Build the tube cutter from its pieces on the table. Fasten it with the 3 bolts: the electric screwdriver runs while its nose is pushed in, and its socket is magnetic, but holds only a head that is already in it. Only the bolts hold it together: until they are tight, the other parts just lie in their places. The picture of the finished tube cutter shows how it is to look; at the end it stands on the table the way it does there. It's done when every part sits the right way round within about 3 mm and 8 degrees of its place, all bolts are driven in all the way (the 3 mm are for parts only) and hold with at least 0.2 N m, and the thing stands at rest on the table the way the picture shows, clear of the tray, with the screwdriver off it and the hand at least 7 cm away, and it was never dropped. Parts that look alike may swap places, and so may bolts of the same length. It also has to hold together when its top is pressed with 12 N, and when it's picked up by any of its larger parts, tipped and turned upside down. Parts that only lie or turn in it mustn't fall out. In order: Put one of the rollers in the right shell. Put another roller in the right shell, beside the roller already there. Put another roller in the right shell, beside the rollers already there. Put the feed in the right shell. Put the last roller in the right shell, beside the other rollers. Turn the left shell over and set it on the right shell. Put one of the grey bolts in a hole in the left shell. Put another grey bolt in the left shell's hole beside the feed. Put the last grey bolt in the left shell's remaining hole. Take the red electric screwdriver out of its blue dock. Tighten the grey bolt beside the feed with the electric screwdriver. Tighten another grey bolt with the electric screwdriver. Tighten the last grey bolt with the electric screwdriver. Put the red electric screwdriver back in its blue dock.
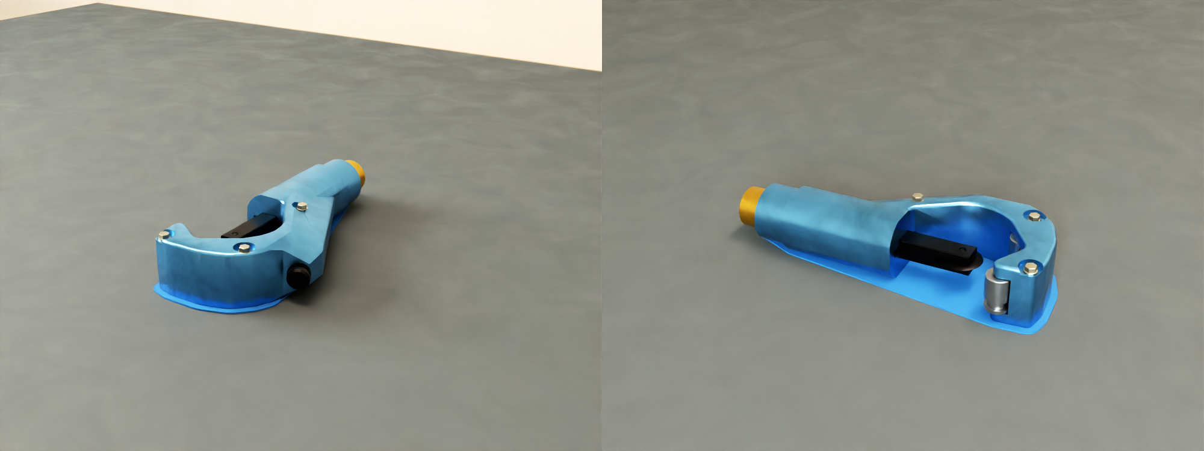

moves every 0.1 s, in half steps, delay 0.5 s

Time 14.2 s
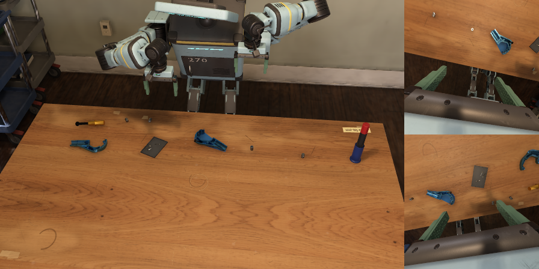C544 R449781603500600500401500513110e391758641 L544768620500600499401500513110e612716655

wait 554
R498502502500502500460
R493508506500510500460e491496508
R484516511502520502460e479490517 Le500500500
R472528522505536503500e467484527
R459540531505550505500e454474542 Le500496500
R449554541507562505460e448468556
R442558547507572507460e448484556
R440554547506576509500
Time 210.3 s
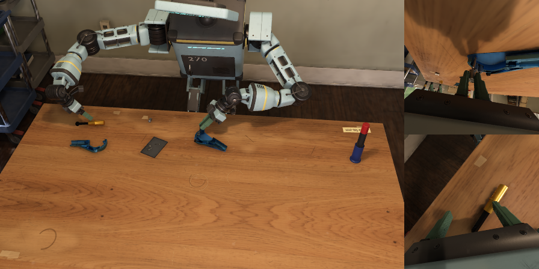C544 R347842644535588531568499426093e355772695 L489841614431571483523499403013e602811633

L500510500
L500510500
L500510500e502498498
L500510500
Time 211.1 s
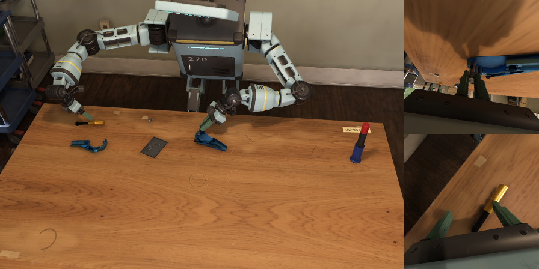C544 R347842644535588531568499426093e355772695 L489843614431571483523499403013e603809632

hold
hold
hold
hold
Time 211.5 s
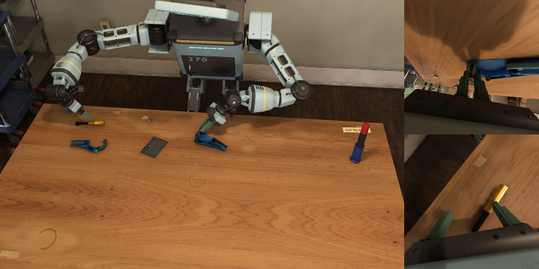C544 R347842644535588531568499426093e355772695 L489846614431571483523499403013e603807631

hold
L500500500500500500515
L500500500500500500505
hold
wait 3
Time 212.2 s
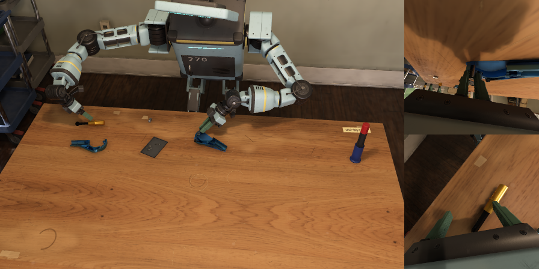C544 R347842644535588531568499426093e355772695 L489846614431571483523499403017e603807631

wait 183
R500500498500500500460 L500498500
R494498491499504504460 L500490500
R485494478500510508460 L502478500502496502522
R473490459497520517467 L510468498515482501500
R466488442495532526500 L519464494529468500500
R469488427493546534500 L529460492537456503500
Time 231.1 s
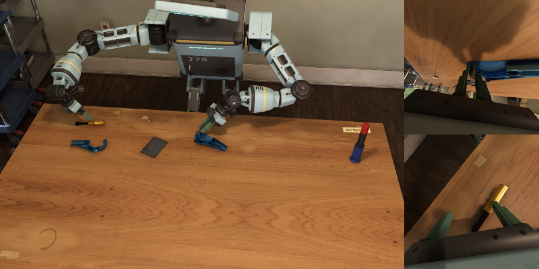C544 R347842644535588531568499426092e355772695 L489846614431571483523499403018e603807631

R481490428490556539500 L535464491544448503500
R512498467486550533500 L533472491540450504500
R541508510487542525500 L529478490533456503500
R553512530488536521500 L525478495531458504500
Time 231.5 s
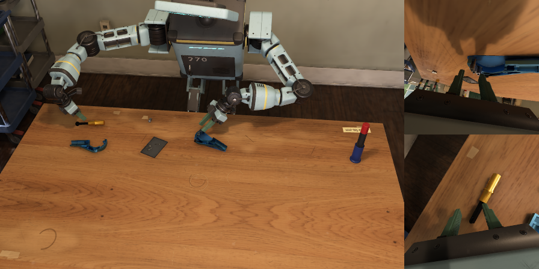C544 R341840636529593525555505417044e356771690 L491839614433572482535510407040e604805630

R558514533487534517500 L531476492538448505500
R553514532488530513500 L534478489542440506500
R537514523491520508500 L534476489544438507500
R519512512497510505500 L535476491542436506500
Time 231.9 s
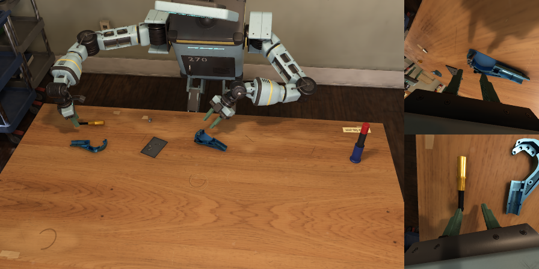C544 R343840628511599510519508402044e355770696 L498833611438576480565536433040e608803632

R507508505 L534478489540436506500
L533478489538434508500
L533476489538432508500
L533476491538434508500
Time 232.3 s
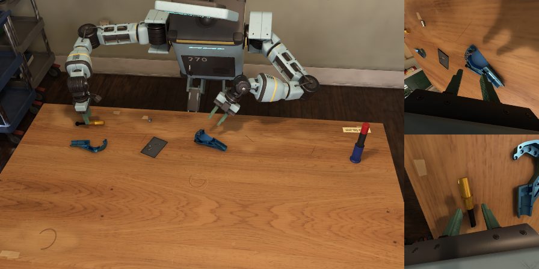C544 R353842634502600501498501400044e354771708 L504828610442579478581552472040e610802633

L533478491537434509500
L533478491534432507500
L533478489532432508500
L531476490531430510500e506486499
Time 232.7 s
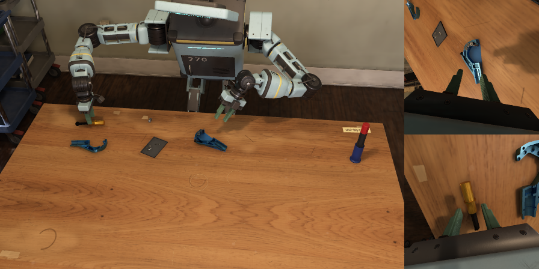C544 R355843635500600500496500400044e354771710 L513822607450583476574556537040e612801634

L531476492531430510500
L531476492529430512500
L531478490527428513500
L531478492527428511500
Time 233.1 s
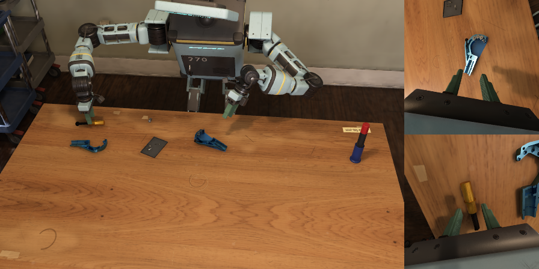C544 R355843635501600500496500400044e354771710 L520817605457586474539544581040e614799635

L533478491527428511500
L531478490525428511500
L533478489523426512500
L533476491519426514500
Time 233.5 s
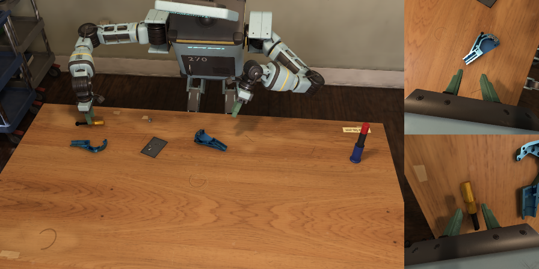C544 R355843635501600500496500400044e354771710 L526812603462588472494528596040e615797635

L533476491517428515500e519466502
L533476491517428513500e521458502
R500500502 L535476491517426513500e519456504
L535476491515426515500
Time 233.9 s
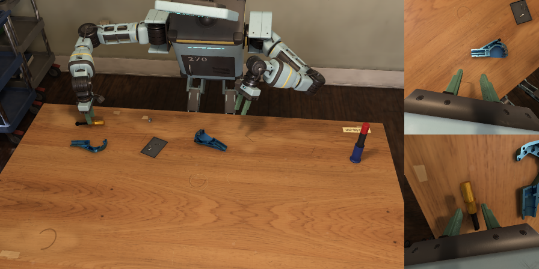C544 R355843635501600500496500400044e354771710 L534807601471591470436505577040e615795634

R500502500 L534476489513426516500e516466507
L534474489513426516500e518460509
L538472488511424516500
L540474488509426514500e517466513
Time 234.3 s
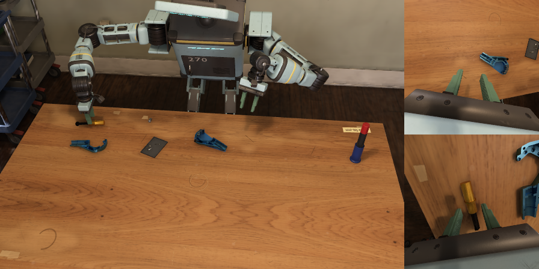C544 R355843635501600500496500400044e354771710 L542801599479592468405489530040e619787635

L540472488507426515500
L541470490505428515500e515466513
L537474490505436513500e515466515
L531476492502450512500
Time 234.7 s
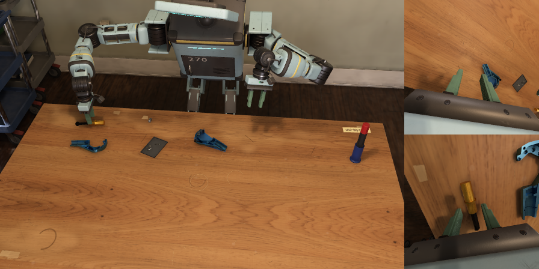C544 R355844635501600500496500400044e354771710 L550796597486593467407476473040e622780636

L523484493502466508500
L515494495501480504500
L506496499500490502500
hold
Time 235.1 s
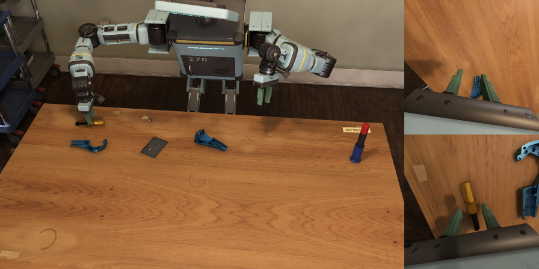C544 R355844635501600500496500400044e354771710 L558789594494594466437470429040e626772639

L500500500
hold
hold
hold
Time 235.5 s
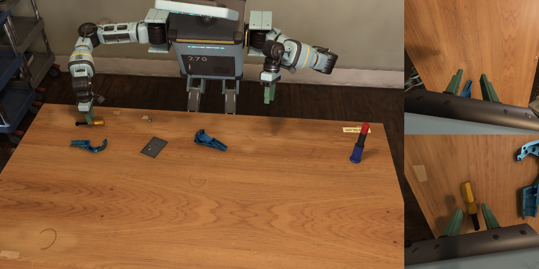C544 R355844635501600500496500400044e354771710 L562787593496594465452468418040e627771641

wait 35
R500504500
R500510502
R500520502498500500500
R500528500
R498528500
R500524500
